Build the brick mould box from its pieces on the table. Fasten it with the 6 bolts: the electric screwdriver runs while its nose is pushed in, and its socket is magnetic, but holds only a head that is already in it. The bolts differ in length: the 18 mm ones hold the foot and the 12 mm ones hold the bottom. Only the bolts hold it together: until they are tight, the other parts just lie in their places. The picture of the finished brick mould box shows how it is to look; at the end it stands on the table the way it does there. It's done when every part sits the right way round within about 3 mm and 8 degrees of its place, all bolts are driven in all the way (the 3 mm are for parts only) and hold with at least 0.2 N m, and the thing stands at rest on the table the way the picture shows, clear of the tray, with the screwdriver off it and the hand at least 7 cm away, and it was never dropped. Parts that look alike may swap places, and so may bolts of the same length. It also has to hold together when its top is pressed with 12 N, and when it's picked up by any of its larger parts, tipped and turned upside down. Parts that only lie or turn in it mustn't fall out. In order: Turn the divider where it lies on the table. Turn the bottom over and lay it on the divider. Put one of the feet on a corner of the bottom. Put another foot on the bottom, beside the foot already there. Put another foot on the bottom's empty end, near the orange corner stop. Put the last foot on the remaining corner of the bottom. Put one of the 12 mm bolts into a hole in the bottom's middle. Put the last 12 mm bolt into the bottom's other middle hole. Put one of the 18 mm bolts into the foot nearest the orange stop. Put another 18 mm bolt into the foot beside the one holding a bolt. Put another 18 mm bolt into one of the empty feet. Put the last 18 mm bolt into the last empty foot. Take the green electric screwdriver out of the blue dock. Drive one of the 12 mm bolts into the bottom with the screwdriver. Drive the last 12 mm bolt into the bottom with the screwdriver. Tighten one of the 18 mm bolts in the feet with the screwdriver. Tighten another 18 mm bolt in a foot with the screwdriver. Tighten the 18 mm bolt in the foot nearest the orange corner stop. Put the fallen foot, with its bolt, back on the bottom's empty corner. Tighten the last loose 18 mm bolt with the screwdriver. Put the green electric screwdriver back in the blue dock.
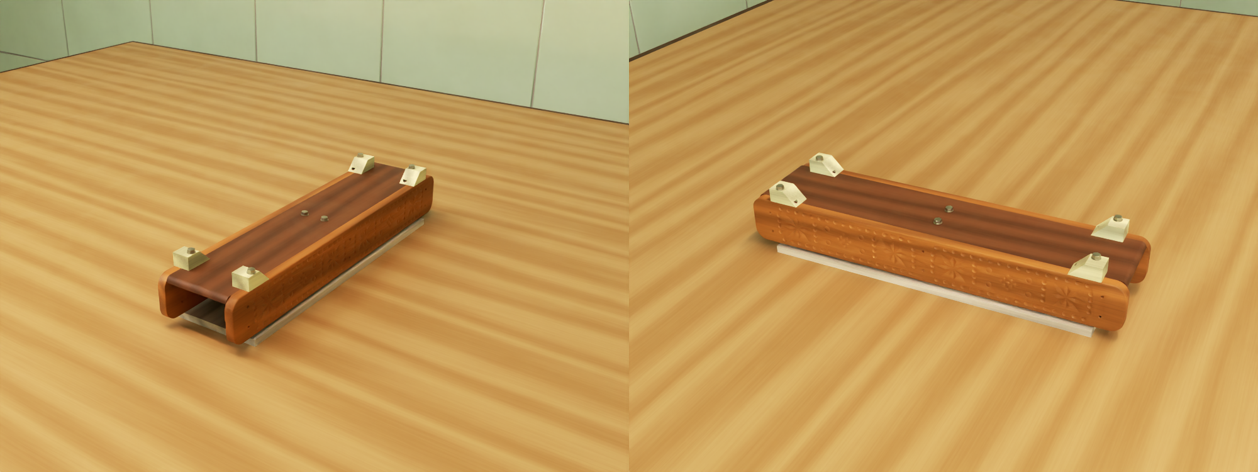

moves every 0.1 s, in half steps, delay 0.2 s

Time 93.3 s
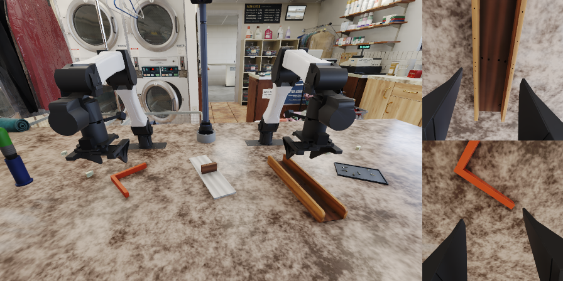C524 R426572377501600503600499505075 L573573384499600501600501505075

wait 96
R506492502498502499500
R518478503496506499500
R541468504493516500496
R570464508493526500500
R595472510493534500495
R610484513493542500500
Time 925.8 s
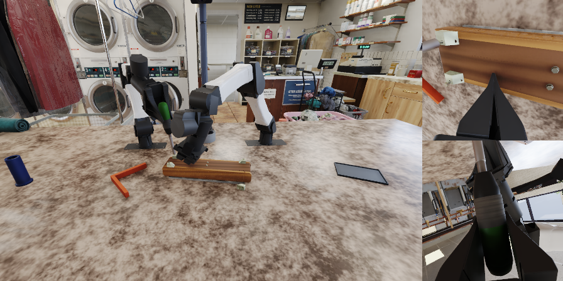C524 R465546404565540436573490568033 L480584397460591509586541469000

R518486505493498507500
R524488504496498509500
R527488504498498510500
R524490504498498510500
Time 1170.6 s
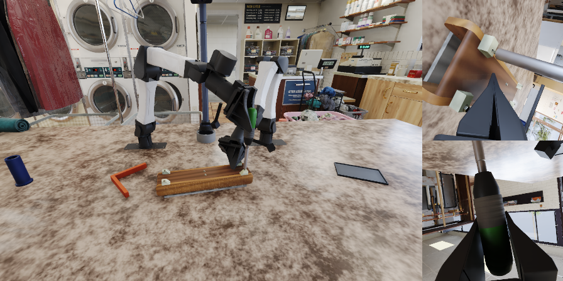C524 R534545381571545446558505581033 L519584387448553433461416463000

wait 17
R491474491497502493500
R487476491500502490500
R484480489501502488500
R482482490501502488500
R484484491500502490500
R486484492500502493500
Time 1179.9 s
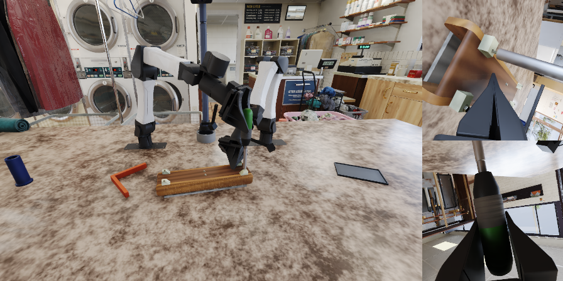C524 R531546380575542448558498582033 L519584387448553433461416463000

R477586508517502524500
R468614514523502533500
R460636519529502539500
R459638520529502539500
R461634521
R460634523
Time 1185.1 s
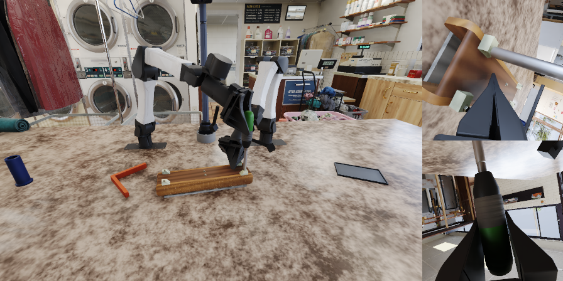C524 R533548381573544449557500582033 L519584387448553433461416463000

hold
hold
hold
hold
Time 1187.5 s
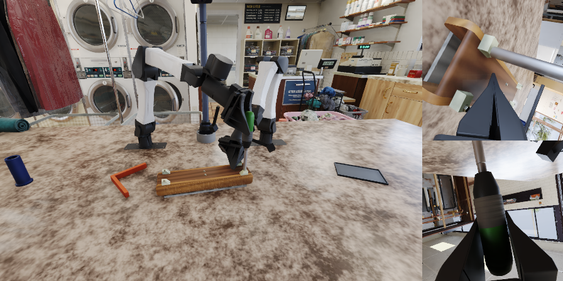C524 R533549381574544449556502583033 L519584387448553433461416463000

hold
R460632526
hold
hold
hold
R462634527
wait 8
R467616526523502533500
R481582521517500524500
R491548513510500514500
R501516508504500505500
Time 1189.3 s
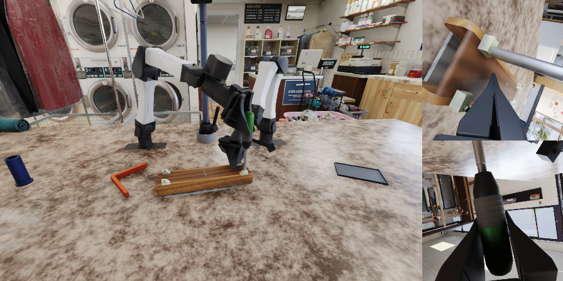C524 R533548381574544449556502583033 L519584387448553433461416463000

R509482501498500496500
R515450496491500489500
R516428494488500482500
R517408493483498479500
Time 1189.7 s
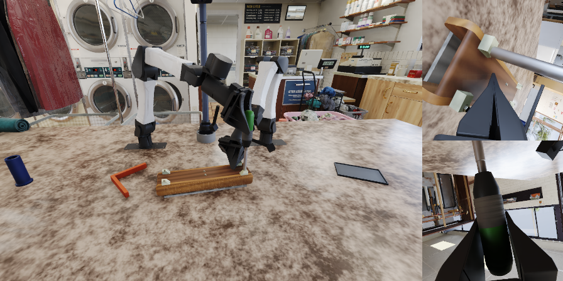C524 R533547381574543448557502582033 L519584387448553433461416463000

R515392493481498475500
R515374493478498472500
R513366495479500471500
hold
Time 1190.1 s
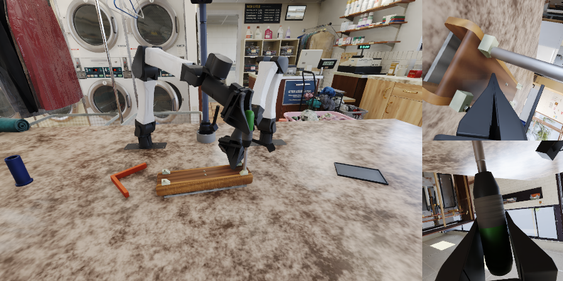C524 R533546381574543448557502582033 L519584387448553433461416463000

R512378496479498471500
hold
R512406496
hold
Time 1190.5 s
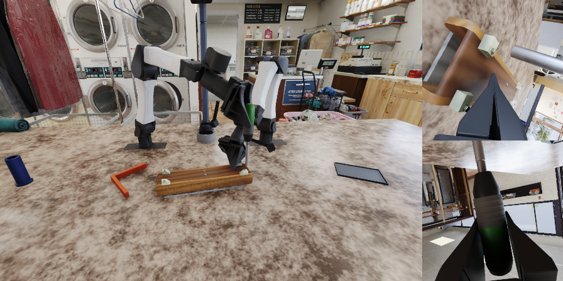C524 R533541381575539447557502582033 L519584387448553433461416463000

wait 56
R511416495
R495422494487504481500
R472428491490510483500
R444428490491516484500 L548630575549500471500
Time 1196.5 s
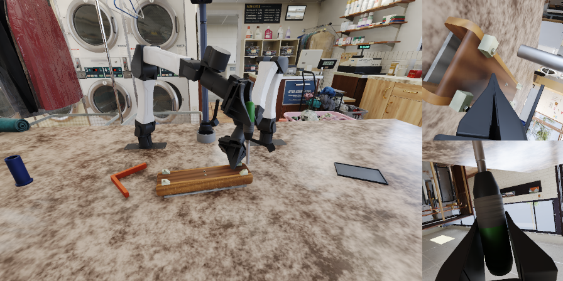C524 R533540380575538446558502582033 L519584387448553433461416463000

R417426486493524485500 L538606558539500476500
R395428483490530486500 L530582545530500482500
R383434482490534486500 L519556533521500488500
R379442484490534486500 L509530518512500494500
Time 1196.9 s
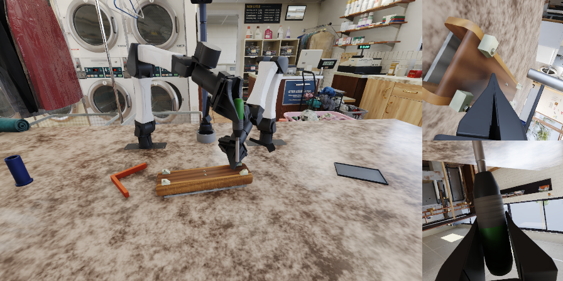C524 R519537379568539438567501574033 L519584386449552432462415464000

R380448487492534487500 L500504503503500500500
R379452489491534489500 L500490497499500502500
R377456487489534488500 L500482500
R377458485489534488500 L507466497505496503500
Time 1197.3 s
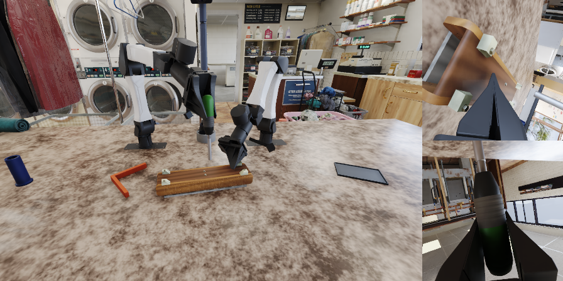C524 R496535377553540426581501558033 L519583386449551431462414464000

R375458486488534489500 L516448491510486507514
R375456491488534489500 L538440487515470513507
R375458498488534489500 L560450491525454517509
R380460501489534492500 L577464495533446518500
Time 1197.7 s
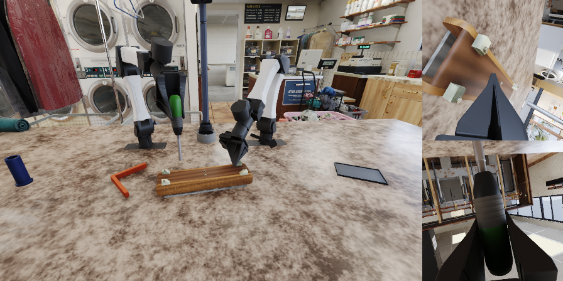C524 R472535376537540416591501541033 L523577385453555431468416455004

R381462503489532495500 L580472500535442520504
R378464503488532496500 L581476503536440518500
R375466501486534495500 L579484506538440519504
R376466499486534495500 L575484504538442519500
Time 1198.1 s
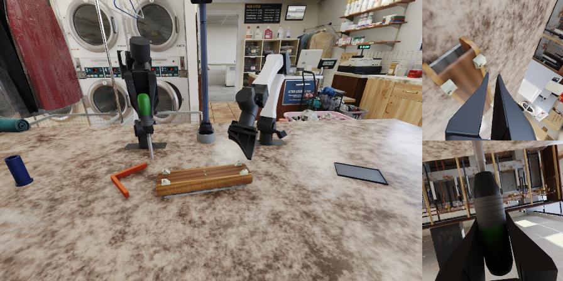C524 R449535377519542411598502521033 L537573386471567432497428431011

R377464495487534498500 L575484501536442518503
R376456489486534500500 L574484503537442516500
R377450487486534500500 L574482505536444518500
R374446488484534501500 L569482509535446517500
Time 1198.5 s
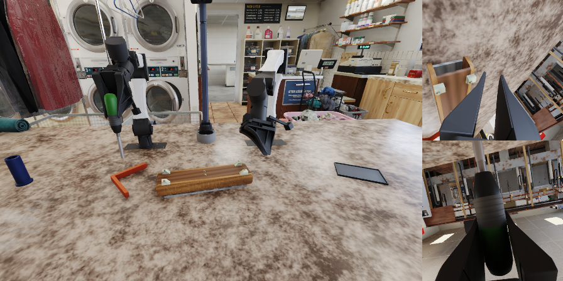C524 R428535378500542409600502501033 L549571386485578439529445422018

R373442487483532503500 L561484511530450516500
R369438485481532503500 L549486510527458514500
R368430486478532507500 L540486509522464513505
R370424490479530510500 L530488506518472510500
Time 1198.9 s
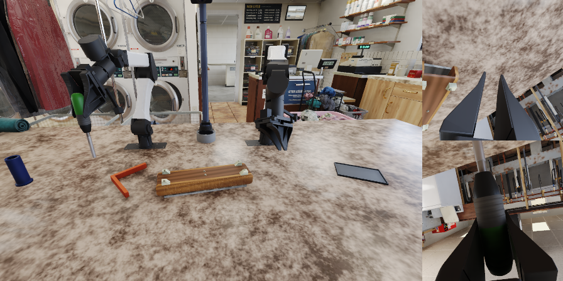C524 R401534378477543413597503476033 L563568388495589455561467428018

R367422495479530512500 L522490503511480508500
R365426498479530512500 L513494502508488506497
R362430499481532513500
R359432499482534515500
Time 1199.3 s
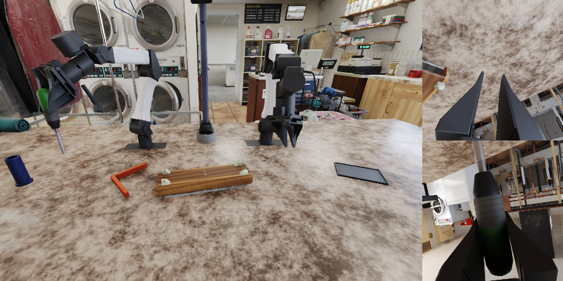C524 R378530380458542420590504456033 L567566389496592462572476435023

R359430499484534516500
R361430500484534516500
R367430502484534516500
R378440503484530516500
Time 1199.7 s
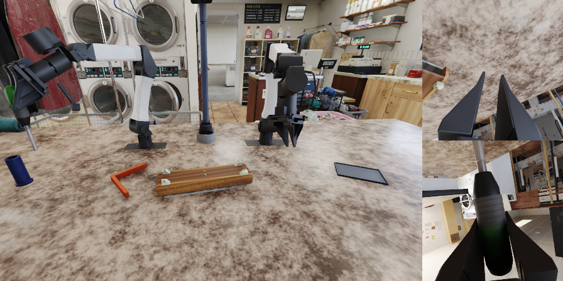C524 R354528382441542431578506438033 L568566389497593463572476435020

R393450503484526516500
R413464503485520514500
R433472502486514512500
R453476497486508510500
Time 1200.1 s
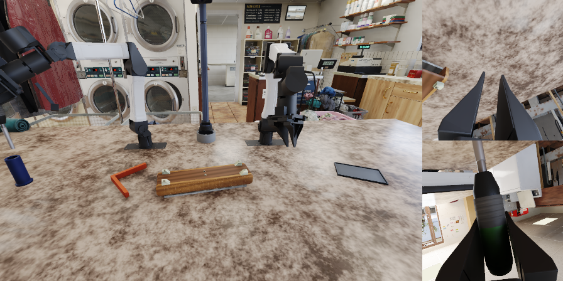C524 R338528384431542440568507427033 L568566389497593463572476435020

R469474493486504510500
R478472490486502510500
R484472489
R484472489
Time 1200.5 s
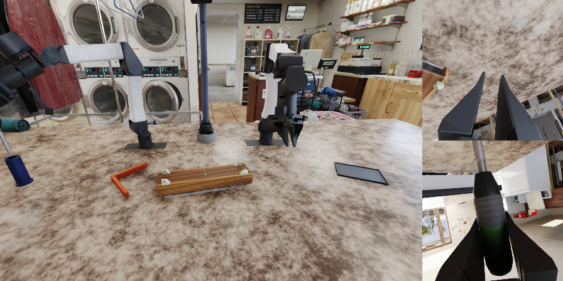C524 R332532385430543444565506424033 L568566389497593463572476435020

hold
hold
hold
hold
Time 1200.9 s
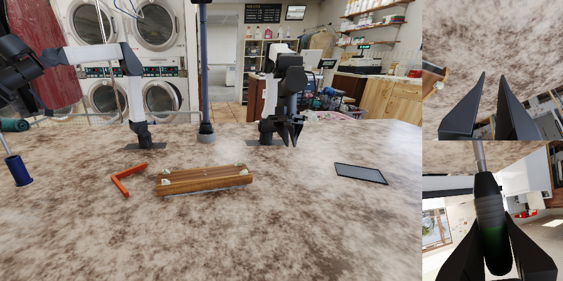C524 R332533385429543444564506424033 L568566389497593463572476435020

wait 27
R489464488
R496462488484500513500
R500464490
R499470494484502513500
R496474495
R492480494
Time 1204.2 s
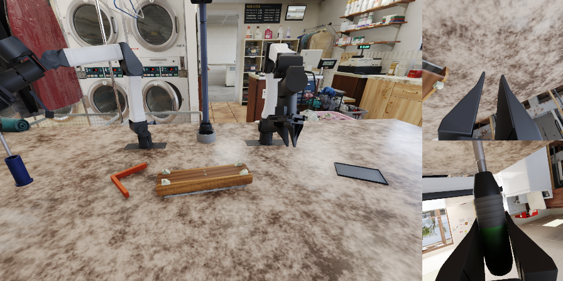C524 R333536385430544444564505424033 L568566389497593463572476435020

R489490492483500517500
R487506491486500517500
R490514490488500514500
R488510489
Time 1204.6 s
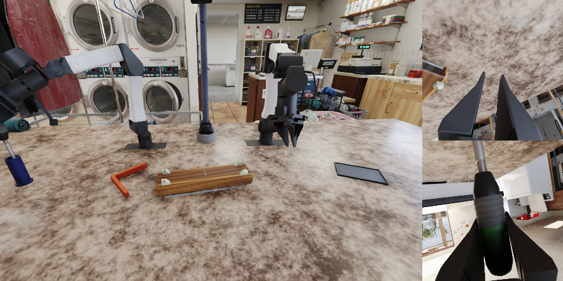C524 R332543385430544444564504423033 L568566389497593463572476435020

R484498489
R484492484
R484488484
R485480487
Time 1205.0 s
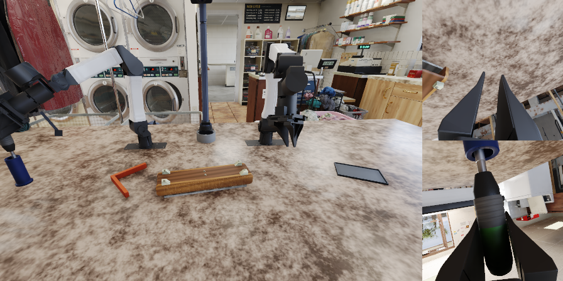C524 R333553386430544444564504423033 L568566389497593463572476435020

R486472485
hold
hold
hold
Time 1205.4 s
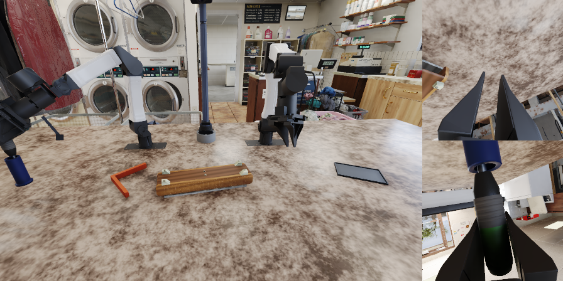C524 R333556386430544444564504423033 L568566389497593463572476435020

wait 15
R487458481488498514500
R488452475
R487454474
R486458475489498512500
R482460480489500512500
R479462481489500512500
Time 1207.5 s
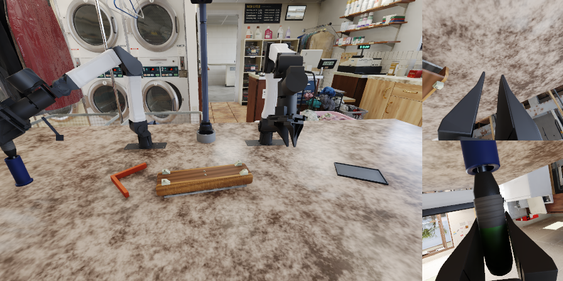C524 R333557385430544444565505424033 L568566389497593463572476435020

R480472483491500509500
R480484486494500505500
R483482486
R486476485493500507500
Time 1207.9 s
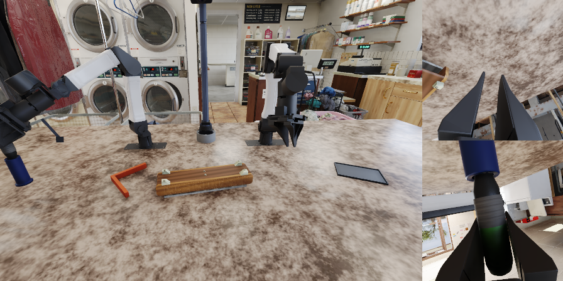C524 R333559384431546444565504424033 L568566389497593463572476435020

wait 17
R490478490494500505500
R499494494499500502500
R505504496501500498533
R503506500
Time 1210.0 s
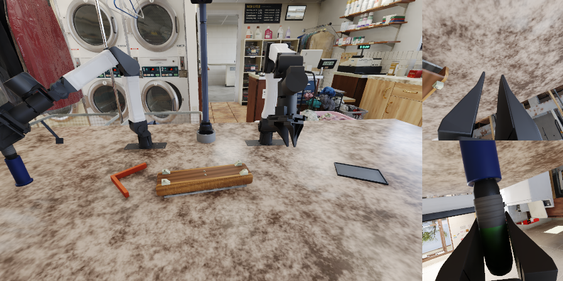C524 R332561384431547445564505424033 L568566389497593463572476435020

hold
hold
R508502503
R517496507
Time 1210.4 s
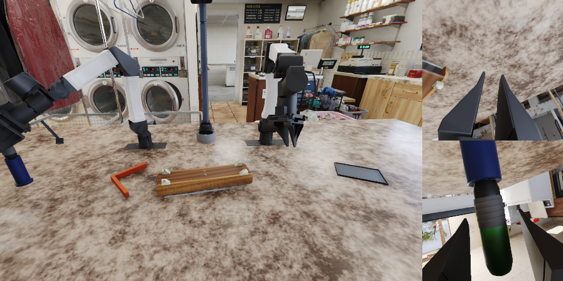C524 R332561384431547445564505424066 L568566389497593462572476435020

R529486515
R539474525
R540460533498502499500
R539442535497502500500
R536440532496502502500
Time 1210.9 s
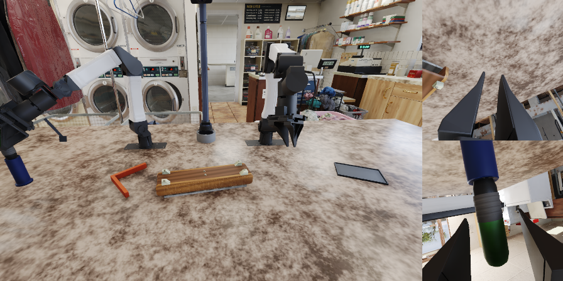C524 R336559386432548445565505424066 L568566389497593462572476435020

R529452528
R518464520
R509474511
hold
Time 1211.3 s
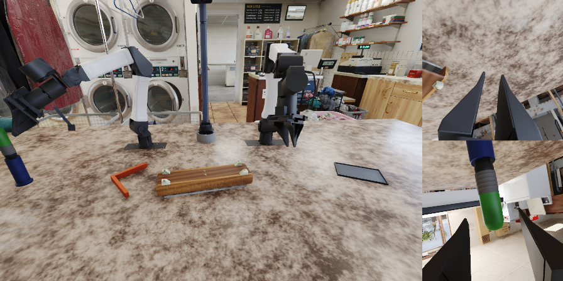C524 R343549392431547445564504423066 L568566389497593462572476435020

hold
hold
hold
hold
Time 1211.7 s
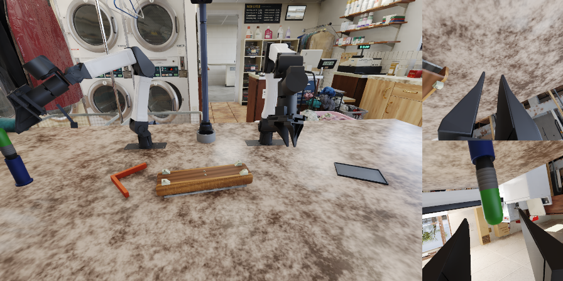C524 R343549393431547445564504423066 L568566389497593462572476435020

hold
hold
hold
hold
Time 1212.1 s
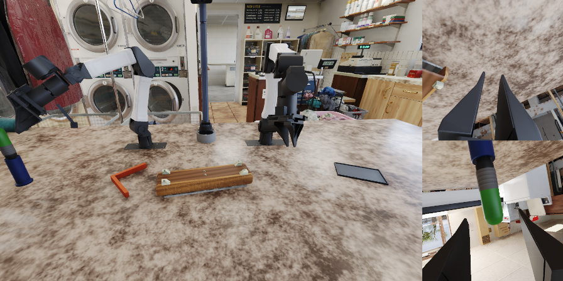C524 R343549393431547445564504423066 L568566389497593462572476435020

hold
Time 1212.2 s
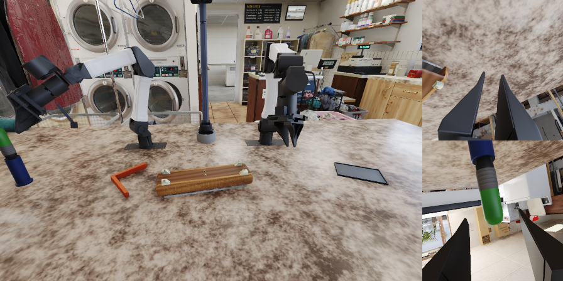C524 R343549393431547445564504423066 L568566389497593462572476435020

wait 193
R502488501
done
